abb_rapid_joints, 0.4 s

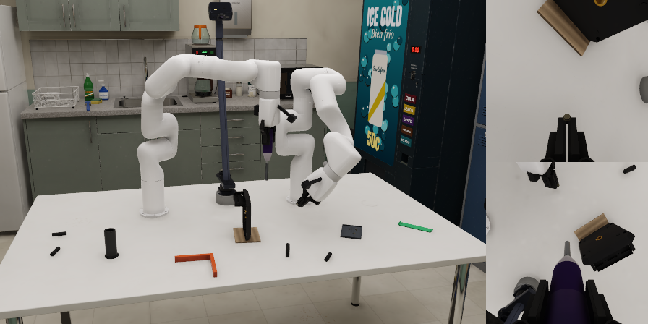R joints 37 6 24 87 -2 88 12, 315 102 371, -1 -1 -100, 76 -65 0, 35. L joints 3 -2 -7 142 38 68 -85, 371 229 124, -28 -59 -76, -76 -35 55, 2. Camera 1999 -380 785, -94 21 -28, 22 98 0
T_ROB_R: MoveAbsJ [36.9,6.0,24.4,86.7,-2.4,88.1,11.9], vmax, fine, tool0;
T_ROB_R: g_MoveTo 35.2;
T_ROB_L: MoveAbsJ [3.3,-2.2,-7.5,142.2,37.6,68.1,-85.2], vmax, fine, tool0;
T_ROB_L: g_MoveTo 1.9;

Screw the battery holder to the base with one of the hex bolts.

T_ROB_R: MoveAbsJ [36.9,6.1,24.4,86.5,-2.4,88.3,11.9], vmax, fine, tool0;
T_ROB_R: g_MoveTo 0.0;
T_ROB_L: MoveAbsJ [5.0,-4.6,-7.2,146.1,48.6,73.0,-114.4], vmax, fine, tool0;
T_ROB_L: g_MoveTo 0.0;
